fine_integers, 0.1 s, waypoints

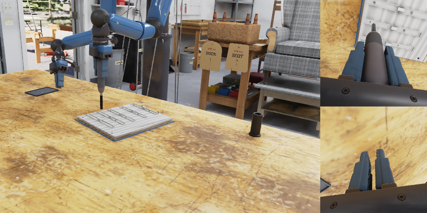R 451 -201 825, 36 45 -82, -1 88 48, 12. L 523 164 957, 0 0 -100, 14 99 0, 31. Base. Camera 1426 1058 1244, -79 -52 -32, -56 83 5
45119,-20139,82476,1175,26896,6869,1205,52343,16401,95659,-2178,-31331,71,3139,0,0,0

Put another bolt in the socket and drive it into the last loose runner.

44214,-22418,81880,-4010,27025,5648,1205,52296,16311,95843,-2168,-31334,74,9,29,-21,2
